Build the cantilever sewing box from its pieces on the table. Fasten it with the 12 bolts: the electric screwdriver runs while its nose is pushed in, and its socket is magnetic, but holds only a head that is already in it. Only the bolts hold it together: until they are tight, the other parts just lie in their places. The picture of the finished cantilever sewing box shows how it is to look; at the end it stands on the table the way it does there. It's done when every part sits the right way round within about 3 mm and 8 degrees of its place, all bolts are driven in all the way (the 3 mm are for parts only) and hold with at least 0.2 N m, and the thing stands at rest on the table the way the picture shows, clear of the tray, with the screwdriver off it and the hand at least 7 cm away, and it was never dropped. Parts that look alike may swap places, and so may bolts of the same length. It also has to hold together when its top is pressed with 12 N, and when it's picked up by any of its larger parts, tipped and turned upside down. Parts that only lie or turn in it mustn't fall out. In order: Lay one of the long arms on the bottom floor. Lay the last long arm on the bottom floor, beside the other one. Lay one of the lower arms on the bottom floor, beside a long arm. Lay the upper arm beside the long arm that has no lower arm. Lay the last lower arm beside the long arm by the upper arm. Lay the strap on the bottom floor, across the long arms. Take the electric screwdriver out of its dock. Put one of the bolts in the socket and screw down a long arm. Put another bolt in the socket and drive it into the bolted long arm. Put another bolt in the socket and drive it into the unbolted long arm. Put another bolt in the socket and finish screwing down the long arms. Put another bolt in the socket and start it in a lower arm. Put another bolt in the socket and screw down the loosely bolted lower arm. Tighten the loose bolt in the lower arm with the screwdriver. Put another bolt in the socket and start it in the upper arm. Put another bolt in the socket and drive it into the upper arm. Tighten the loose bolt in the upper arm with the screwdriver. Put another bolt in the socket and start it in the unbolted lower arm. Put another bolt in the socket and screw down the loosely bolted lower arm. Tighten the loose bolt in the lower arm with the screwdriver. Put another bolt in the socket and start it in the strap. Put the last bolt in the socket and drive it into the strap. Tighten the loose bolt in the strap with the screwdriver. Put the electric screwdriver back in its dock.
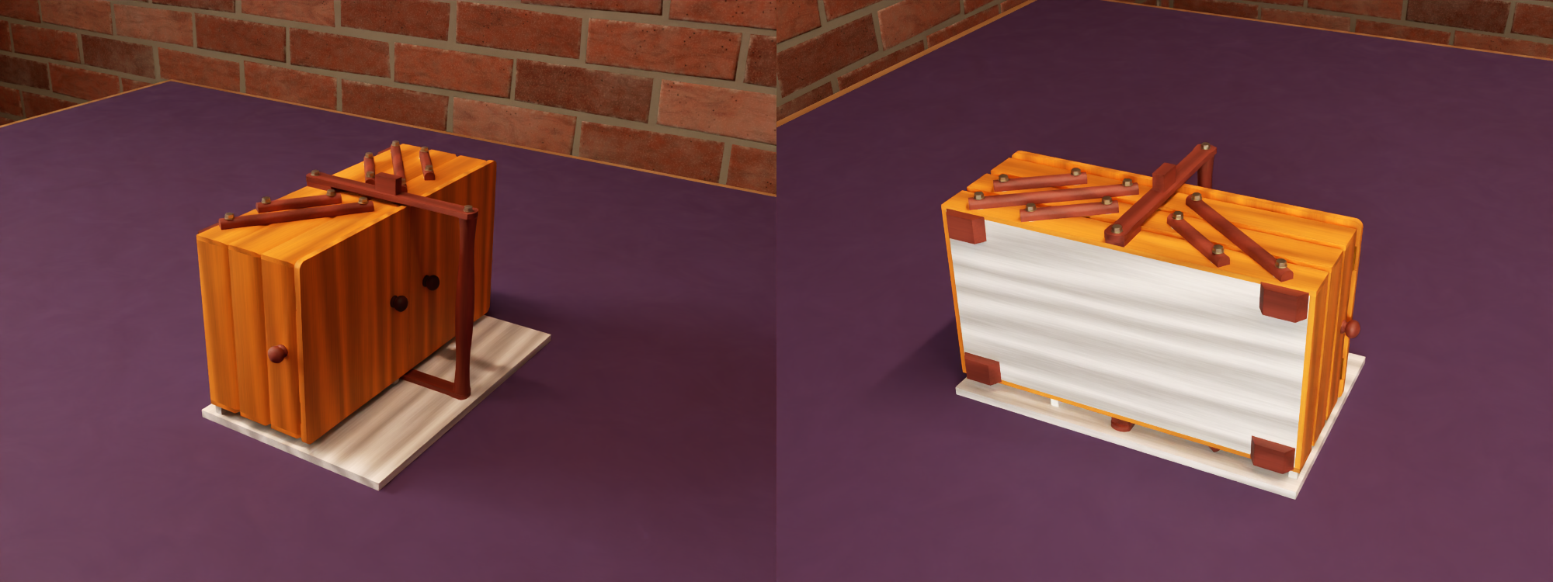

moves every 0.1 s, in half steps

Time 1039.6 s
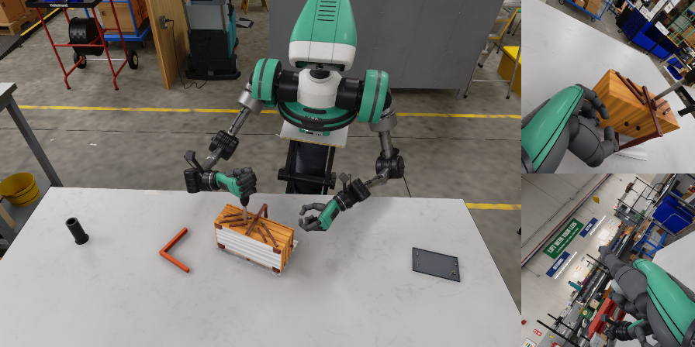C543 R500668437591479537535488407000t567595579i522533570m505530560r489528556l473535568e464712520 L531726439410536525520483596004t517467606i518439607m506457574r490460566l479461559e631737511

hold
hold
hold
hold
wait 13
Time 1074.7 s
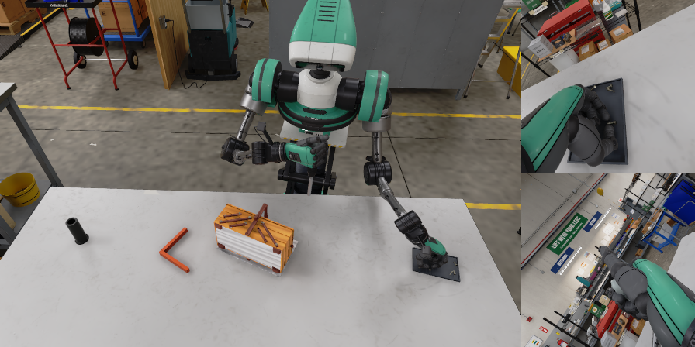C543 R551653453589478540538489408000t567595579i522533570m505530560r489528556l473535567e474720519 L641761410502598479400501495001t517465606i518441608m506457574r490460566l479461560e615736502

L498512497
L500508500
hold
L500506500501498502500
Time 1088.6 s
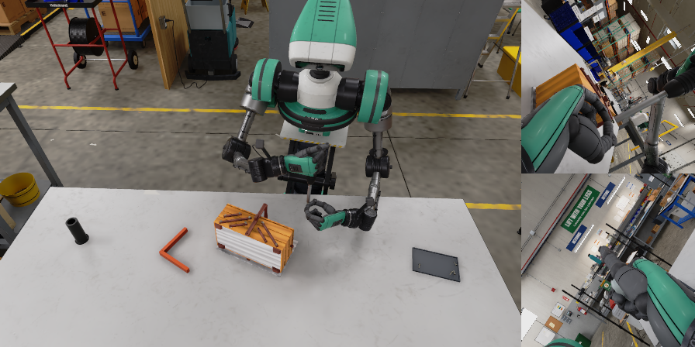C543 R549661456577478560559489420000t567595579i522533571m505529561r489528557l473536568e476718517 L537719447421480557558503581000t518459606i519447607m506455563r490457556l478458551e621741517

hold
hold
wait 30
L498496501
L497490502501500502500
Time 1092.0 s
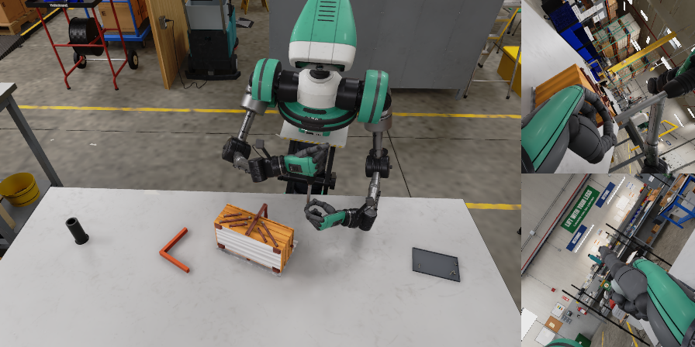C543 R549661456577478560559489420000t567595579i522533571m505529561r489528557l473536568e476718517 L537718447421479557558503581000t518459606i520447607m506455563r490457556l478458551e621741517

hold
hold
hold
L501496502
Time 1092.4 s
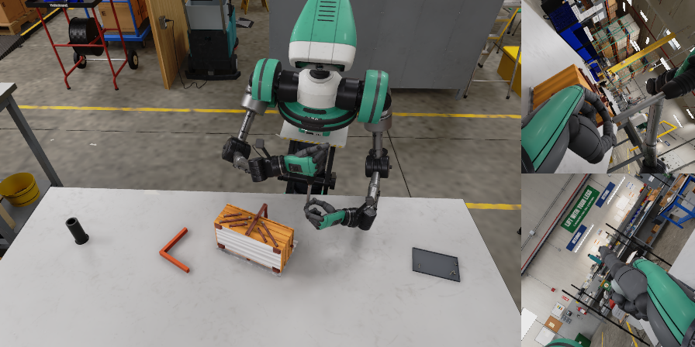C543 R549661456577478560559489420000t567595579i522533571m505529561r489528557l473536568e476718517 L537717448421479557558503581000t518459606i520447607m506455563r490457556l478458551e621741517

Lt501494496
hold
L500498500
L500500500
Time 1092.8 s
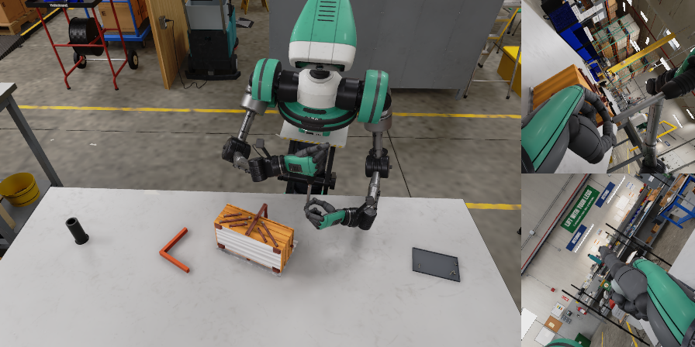C543 R549661456577478560559489420000t567595579i522533571m505529561r489528557l473536568e476718517 L537717448421479557558503581000t518459606i520447607m506455563r490457556l478458551e621741517

L500502500
L500504500
hold
hold
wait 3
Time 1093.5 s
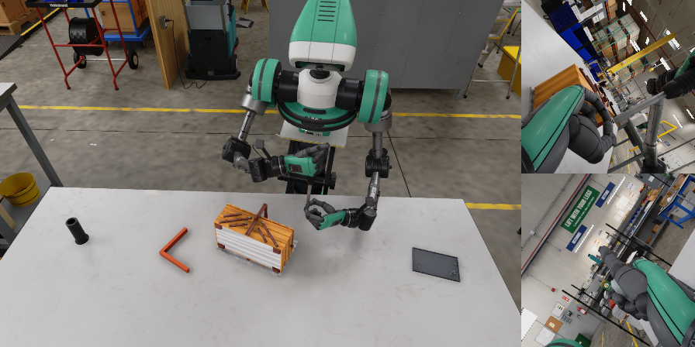C543 R549661456577478560559489420000t567595579i522533571m505529561r489528557l473536568e476718517 L537718447421479557558503581000t518459606i520447607m506455563r490457556l478458551e620741517

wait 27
Lt502494496
hold
hold
hold
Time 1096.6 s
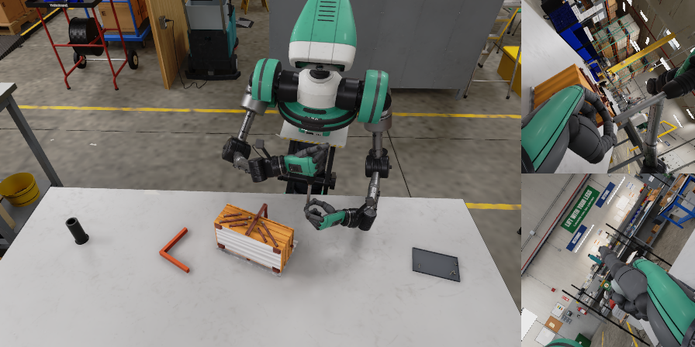C543 R549661456577478560559489420000t567595579i522533571m505529561r489528557l473536568e476718517 L537718447421479557558503581000t519459606i520447607m506455563r490457556l478458551e620741517

hold
hold
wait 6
L501498502499494503500
L502494503502484508500e503506528
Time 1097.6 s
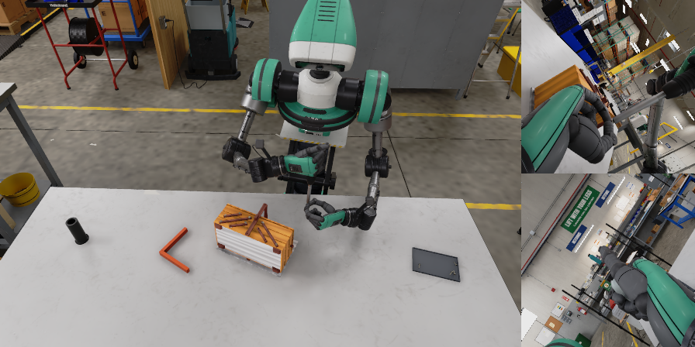C543 R549661456577478560559489420000t567595579i522533571m505529561r489528557l473536568e476718517 L537718447420478556557504582000t519459606i520447607m506455563r490457556l478458551e620741518

L504494502504482510500
hold
hold
L498498501
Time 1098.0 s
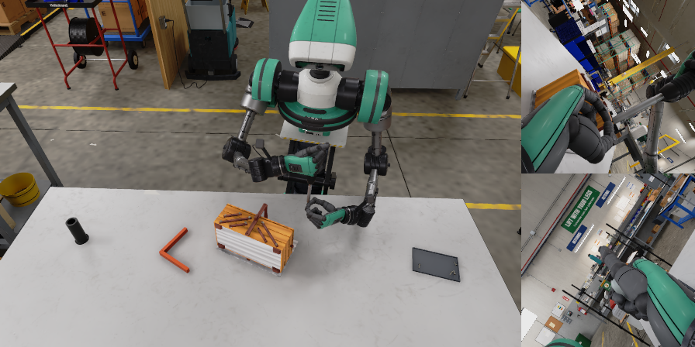C543 R549661456577478560559489420000t567595579i522533571m505529561r489528557l473536568e476718517 L537717447417474549550504587000t519459606i520447607m506455563r490457556l478458551e621742522

hold
hold
Lt500494496e510498496
L500500500
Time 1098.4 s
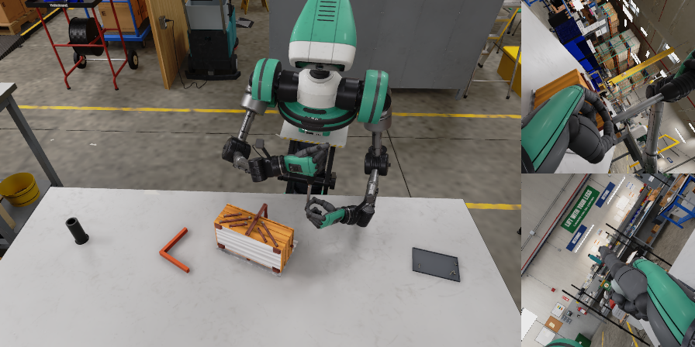C543 R549661456577478560559489420000t567595579i522533571m505529561r489528557l473536568e476718517 L537717447417474549550505587000t519459606i520447607m506455563r490457556l478458551e621742522

L500502500e513496494
L501504502
hold
hold
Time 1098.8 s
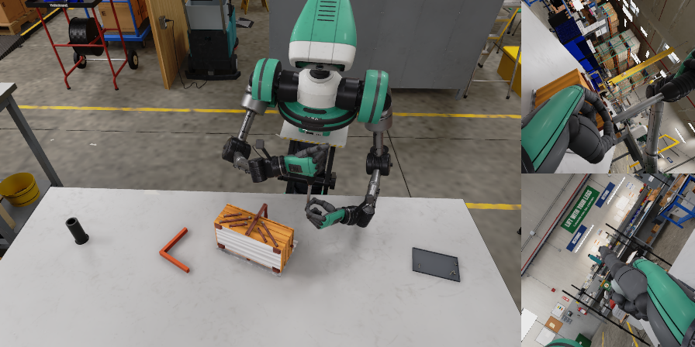C543 R549661456577478560559489420000t567595579i521533571m505529561r489528557l473536568e476718517 L537718448417474549550505587000t519459606i520447607m506455563r490457556l478458551e623742522

hold
hold
L500500500
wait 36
Ri500502500m500502502r500502502l500501500 Lt500496498i500503499
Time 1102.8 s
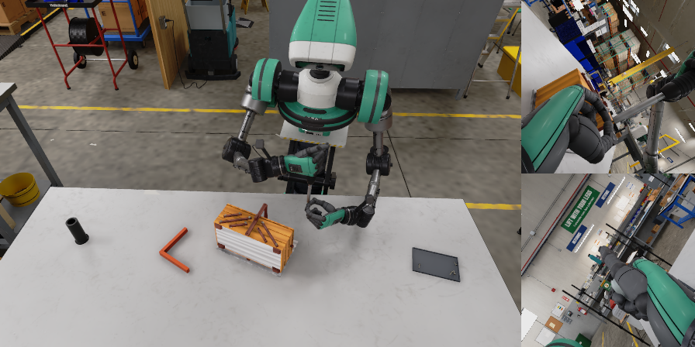C543 R549661456577478560559489420000t567595579i521533571m505529561r489528557l473536568e476718517 L537718447417474549550505587000t519459606i520447607m506455563r490457556l478458551e623742522

Ri500502499m500502501r500502501l500501499 Lt500499499i500501499
Rm500502500 Lt500501500i500499500
Rm500502498r500502499l500501498 Lt500502500i500498500
L500500500t500503500i500497500
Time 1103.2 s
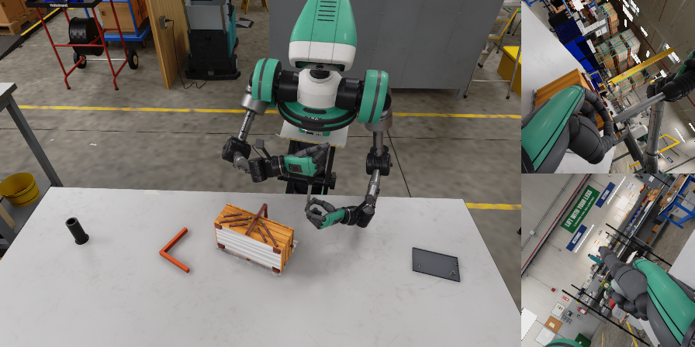C543 R549661456577478560559489420000t567595580i521534572m505530563r489528559l473536569e476718517 L537718447417474549550504587000t519460606i519446607m506455563r490457556l478458551e623742522

Ri500500491m500503495r500501493l500500494 Lt500503500i500497500
Lt499505500i499494500m500501505r500501504l500500502
Li499495501m500502507l501502505
Lt499503501m500502508r500503504l500501503
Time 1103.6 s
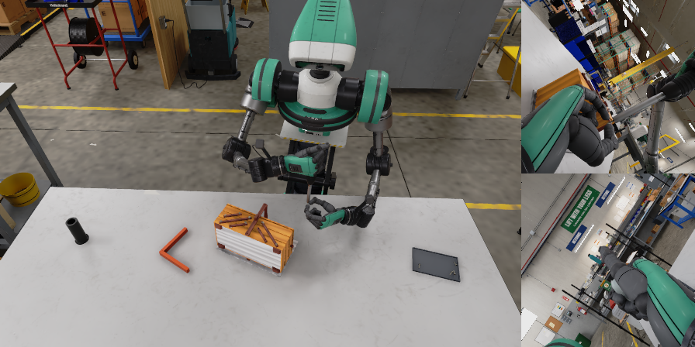C543 R549661456577478560559489420000t567595579i521533570m505530560r489528556l473535567e476718517 L537718447417474549550505587002t518465606i519440607m506456567r490458559l478459554e623742522

Lm500500506r500501505l501502505
R501496502 L503500501t500501501m500499504r500501505
R501486502 L510502496t500501500m500500502r500499503
R496476500 L517506490501498497500m500500502r500500502l500500502
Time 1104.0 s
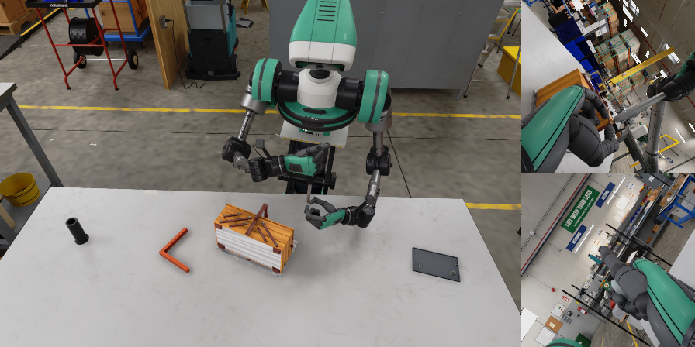C543 R549661456577478560559489420000t567595579i521533570m505530560r489528556l473535567e476718516 L538718447417474549550504587004t518467607i518439608m506457573r490460565l479461558e623742522

R474476495 L518504484500496488500m500500501
R447484486 L514502484498492478500
R421494478 L502498487497486464500
R405500476e469478500 L489498490499482456500
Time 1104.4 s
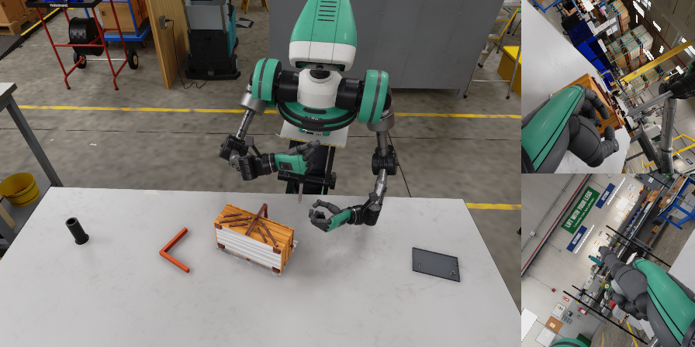C543 R542657454577478560559489420000t567595579i521533570m505530560r489528556l473535567e473715515 L540719444413484546546500589004t518467606i518439608m506457574r490460566l478461560e630739519

R400504475 L483494492498482454500
R398504476 L484494493497482453500
R400504475 L484492493497482453500
R402502474 L486492492497482457500
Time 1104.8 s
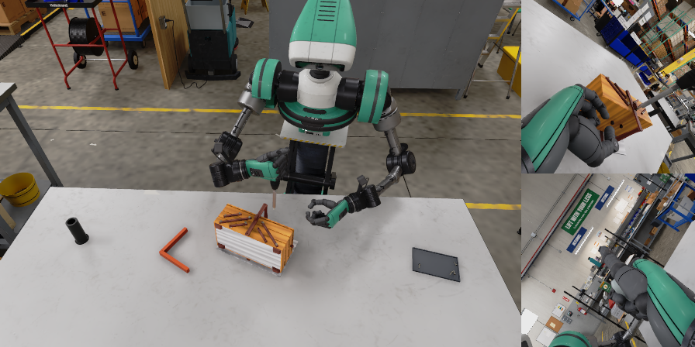C543 R518659447577478560559489420000t567595579i521533570m505530560r489528556l473535567e467709515 L537720442407519533531487594004t518467606i518439608m506457574r490460566l478461560e642732511

R402502474497500499500 L489494493496486467500
R401502477 L491498494498490478500
R403502475 L496498498500494488500
R409504474
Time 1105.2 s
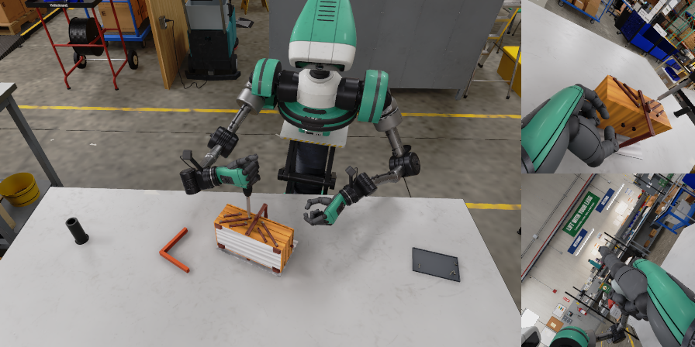C543 R497660442577478560558488420000t567595579i521533570m505530560r489528556l473535567e465700511 L535720440410536525520483596004t518467606i518439608m506457574r490460566l478461560e642730506

R426508480
R449512487
R475516494
R494518501
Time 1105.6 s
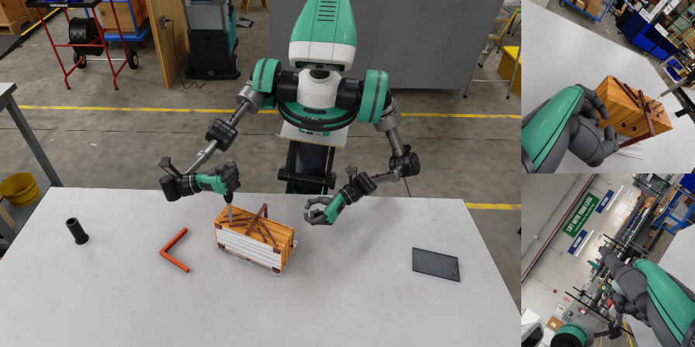C543 R485662438577478560558488420000t567595579i521533570m505530560r489528556l473535567e465689506 L535720440410536525520483597004t518467606i518439608m506457574r490460566l478461560e642730506

R502512503
hold
hold
hold
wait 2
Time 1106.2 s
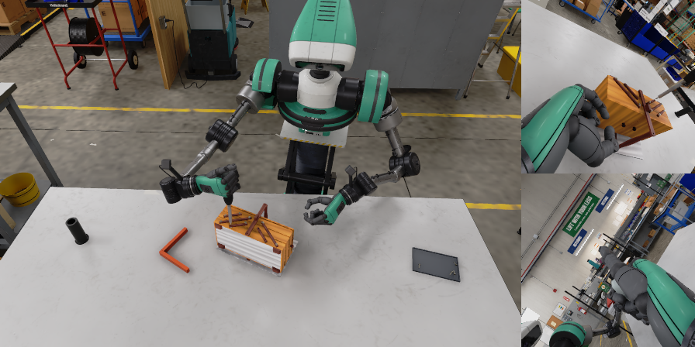C543 R486664438577478560559488420000t566595579i521533570m505530560r489528556l473535567e465690506 L535720440410536525520483596004t518467606i518439608m506457574r490460566l478461560e642730506

hold
hold
hold
hold
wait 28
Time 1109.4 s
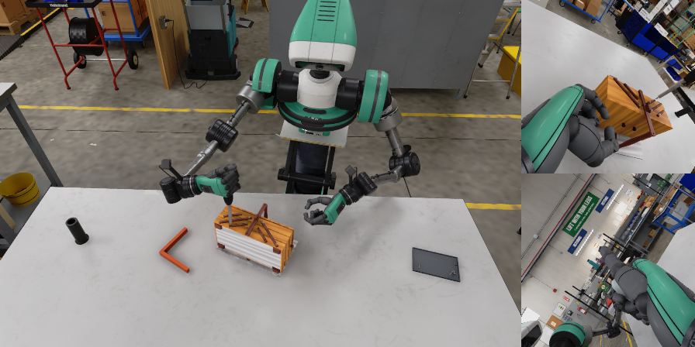C543 R486664438577478560559488420000t566595579i521533570m505530560r489528556l473535567e465690506 L535720440410536525520483596004t518467606i518439608m506457574r490460566l478461560e642730506

hold
hold
hold
hold
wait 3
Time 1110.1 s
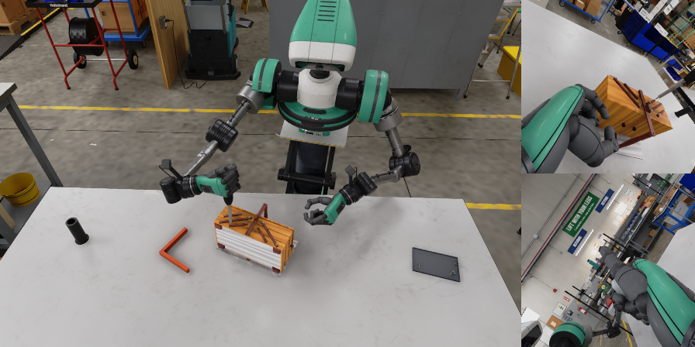C543 R486664438577478560559488420000t566595579i521533570m505530560r489528556l473535567e465690506 L535720440410536525520483596004t518467606i518439608m506457574r490460566l478461560e642730506

hold
hold
hold
hold
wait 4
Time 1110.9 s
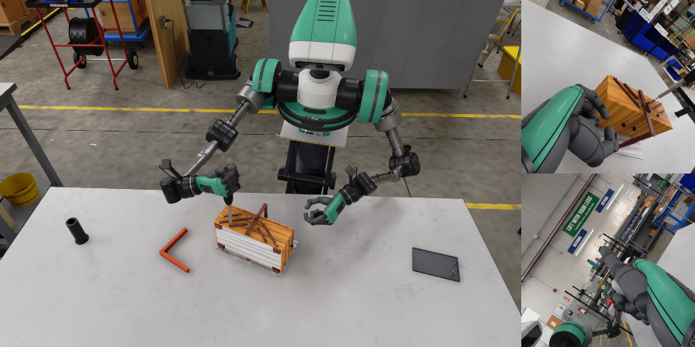C543 R486664438577478560559488420000t566595579i521533570m505530560r489528556l473535567e465690506 L535720440410536525520483596004t518467606i518439608m506457574r490460566l478461560e642730506

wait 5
R501500502
R499500503
R499502503
hold
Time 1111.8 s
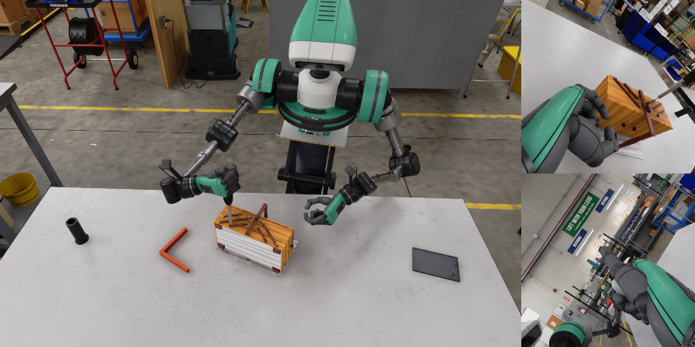C543 R485665439577478560559488420000t566595579i521533570m505530560r489528556l473535567e465690506 L535720440410536525520483596004t518467606i518439608m506457574r490460566l478461560e642730506

hold
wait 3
R501500502
hold
hold
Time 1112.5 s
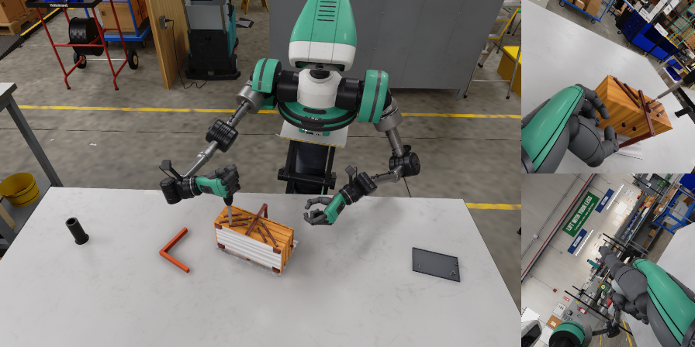C543 R485665439577478560559488420000t566595579i521533570m505530560r489528556l473535567e465691507 L535720440410536525520483596004t518467606i518439608m506457574r490460566l478461560e642730506

hold
hold
hold
hold
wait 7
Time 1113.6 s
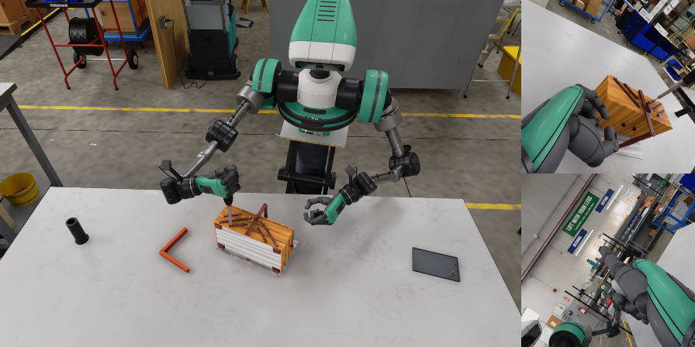C543 R485665439577478560559488420000t566595579i521533570m505530560r489528556l473535567e465691507 L535720440410536525520483596004t518467606i518439608m506457574r490460566l478461560e642730506

hold
hold
hold
hold
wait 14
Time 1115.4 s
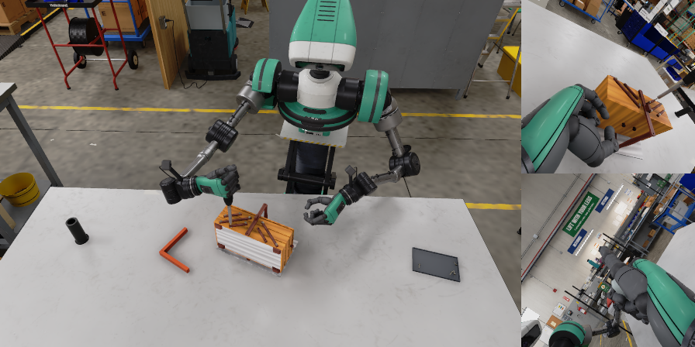C543 R485665439577478560559488420000t566595579i521533570m505530560r489528556l473535567e465691507 L535720440410536525520483596004t518467606i518439608m506457574r490460566l478461560e642730506

hold
hold
hold
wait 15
R499500503
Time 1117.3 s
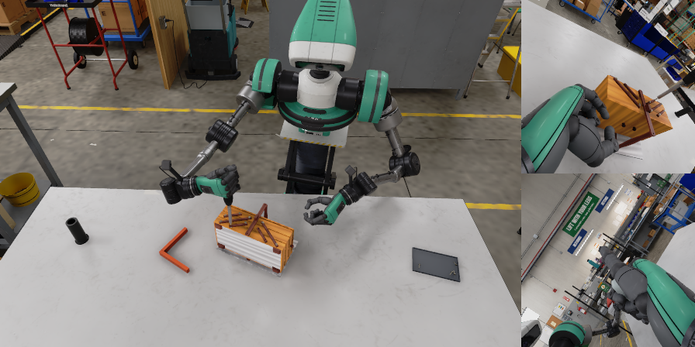C543 R485665439577478560559488420000t566595579i521533570m505530560r489528556l473535567e465691507 L535720440410536525520483596004t518467606i518439608m506457574r490460566l478461560e642730506

R499502503
R499504503
hold
R501500502
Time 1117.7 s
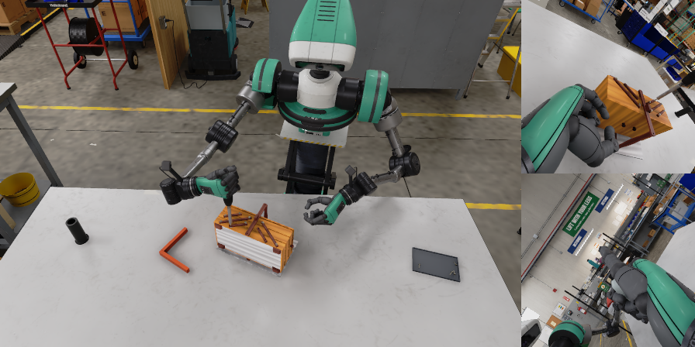C543 R485666439577478560559488420000t566595579i521533570m505530560r489528556l473535567e465691507 L535720440410536525520483596004t518467606i518439608m506457574r490460566l478461560e642730506

hold
R501500502
hold
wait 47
R500498500
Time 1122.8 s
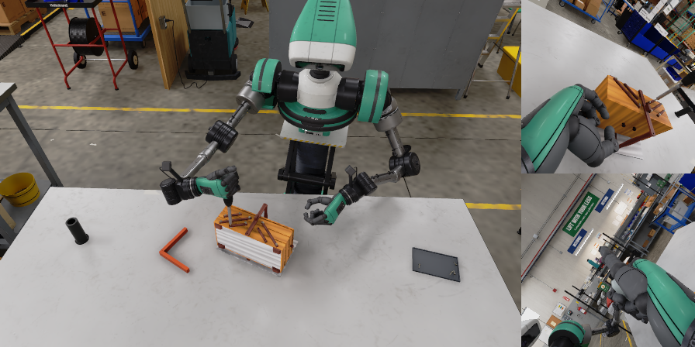C543 R485666439577478560559488420000t566595579i521533570m505530560r489528556l473535567e465691507 L535720440410536525520483596004t518467606i518439608m506457574r490460566l478461560e642730506

R502500499
R502500499
R502502499
hold
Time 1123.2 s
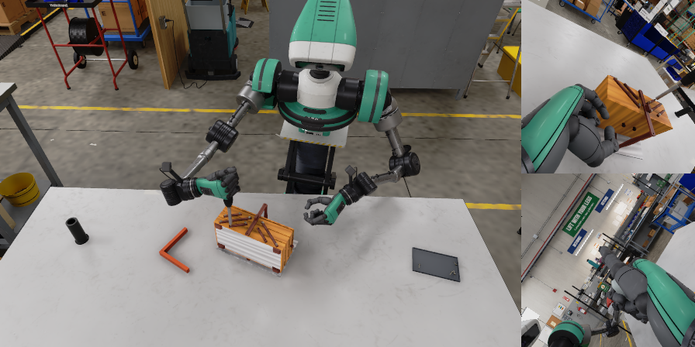C543 R485667438577478560559488420000t566595579i521533570m505530560r489528556l473535567e465691506 L535720440410536525520483596004t518467606i518439608m506457574r490460566l478461560e642730506

R501500502
R501500502
hold
R501500502
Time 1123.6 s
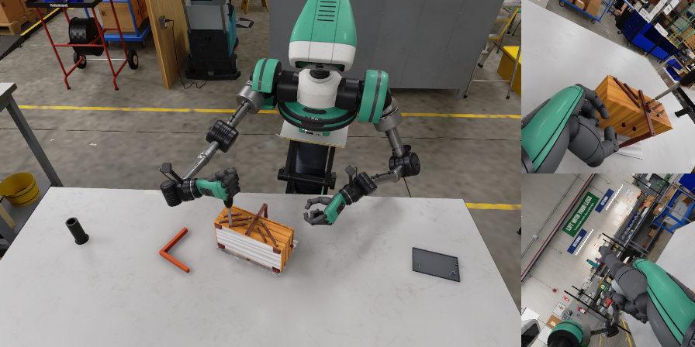C543 R485667438577478560559488420000t566595579i521533570m505530560r489528556l473535567e465691506 L535720440410536525520483596004t518467606i518439608m506457574r490460566l478461560e642730506

R501500502
hold
R501500502
hold
L500500500
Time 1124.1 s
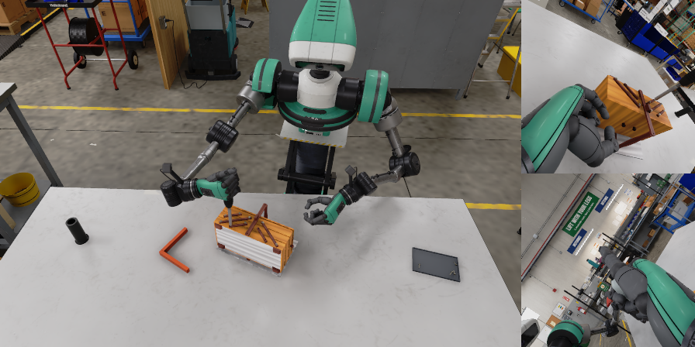C543 R486668439577478560559488420000t566595579i521533569m505530560r489528556l473535567e465691506 L535720440410536525520483596004t518467606i518439608m506457574r490460566l478461560e642730506

hold
hold
hold
hold
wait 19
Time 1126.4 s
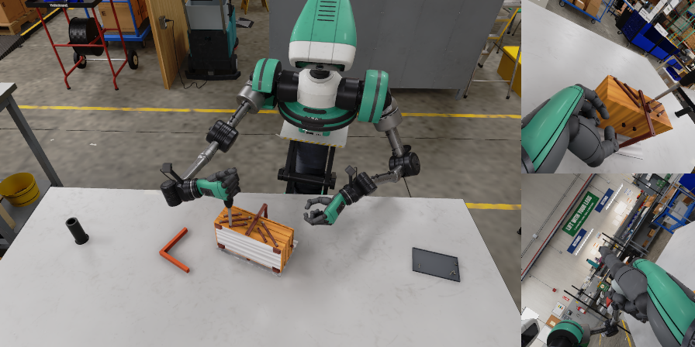C543 R486668439577478560559488420000t566595579i521533569m505530560r489528556l473535567e465691506 L535720440410536525520483596004t518467606i518439608m506457574r490460566l478461560e642730506

hold
hold
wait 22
R500502500
R501504502
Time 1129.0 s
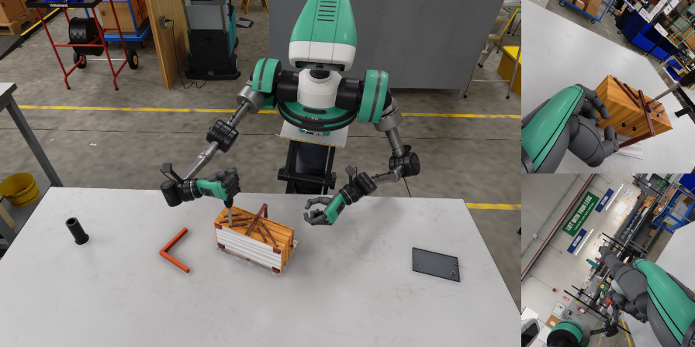C543 R486668439577478560559488420000t567595579i521533569m505530560r489528556l473535567e465691506 L535720440410536525520483596004t518467606i518439608m506457574r490460566l478461560e642730506

R501508502
R500510500
hold
R500508500
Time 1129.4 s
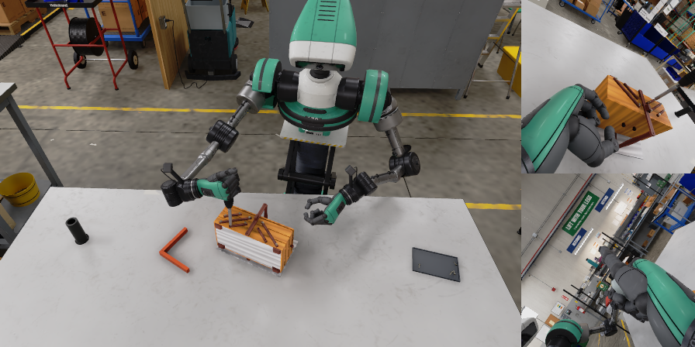C543 R486668439577479560559488420000t567595579i521533569m505530560r489528556l473535567e465691506 L535720440410536525520483597004t518467606i518439608m506457574r490460566l478461560e642730506

hold
hold
hold
hold
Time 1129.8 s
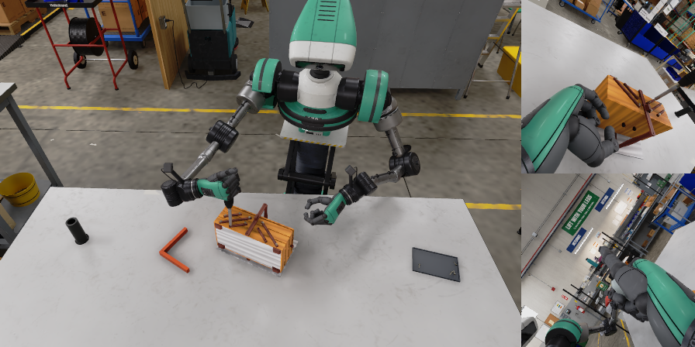C543 R486669439577479560559488420000t567595579i521533569m505530560r489528556l473535567e465691507 L535720440410536525520483597004t518467606i518439608m506457574r490460566l478461560e642730506

R498508497
hold
hold
hold
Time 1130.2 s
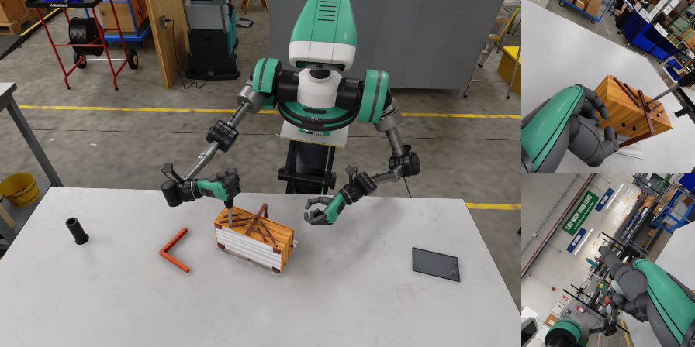C543 R486669439577479560559488420000t567595579i521533569m505530560r489528556l473535567e465691506 L535720440410536525520483597004t518467606i518439608m506457574r490460566l478461560e642730506

R499506498
hold
hold
hold
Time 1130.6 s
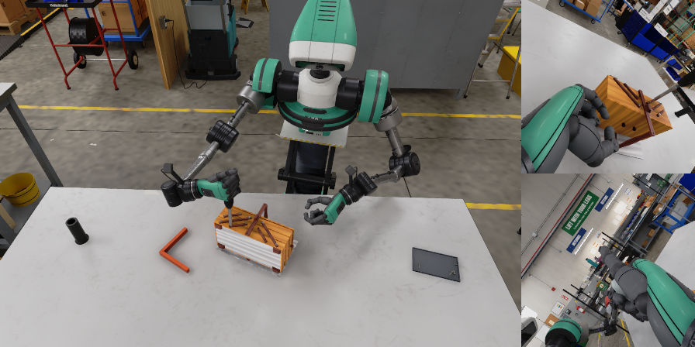C543 R486669439577479560559488420000t567595579i521533569m505530560r489528556l473535567e465691506 L535720440410536525520483597004t518467606i518439608m506457574r490460566l478461560e642730506

hold
hold
hold
hold
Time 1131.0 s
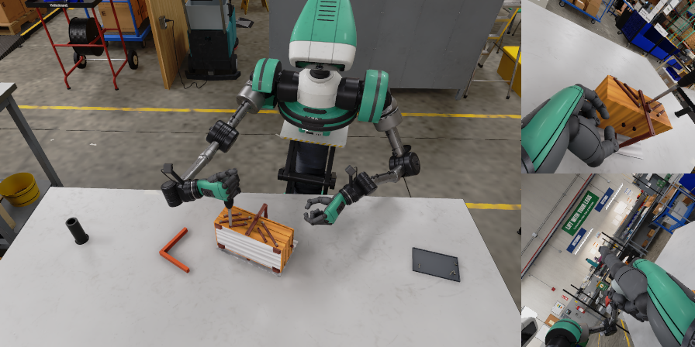C543 R486669439577479560559488420000t567595579i521533569m505530560r489528556l473535567e465691506 L535720440410536525520483597004t518467606i518439608m506457574r490460566l478461560e642730506

hold
hold
hold
hold
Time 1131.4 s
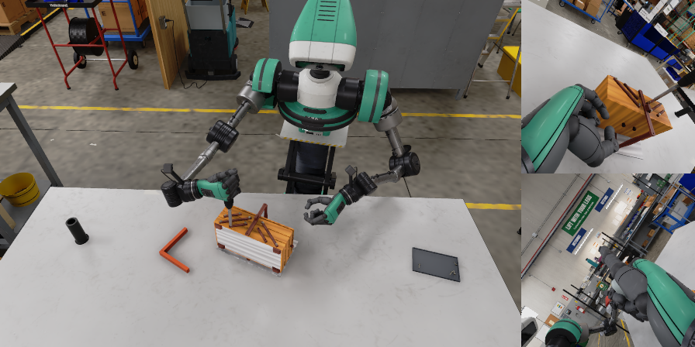C543 R486669439577479560559488420000t567595579i521533569m505530560r489528556l473535567e465691506 L535720440410536525520483597004t518467606i518439608m506457574r490460566l478461560e642730506

hold
hold
hold
hold
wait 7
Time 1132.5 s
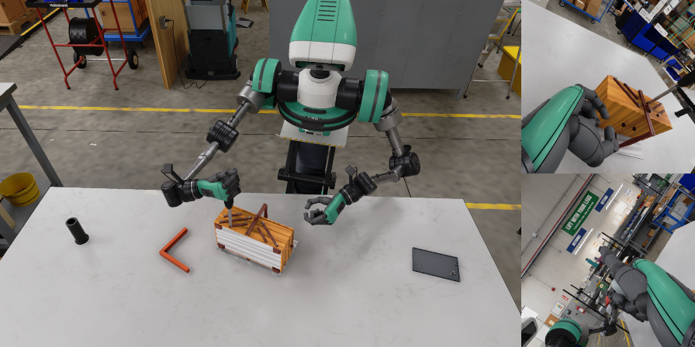C543 R486669439577479560559488420000t567595579i521533569m505530560r489528556l473535567e465691506 L535720440410536525520483597004t518467606i518439608m506457574r490460566l478461560e642730506

hold
hold
hold
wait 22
R500508500
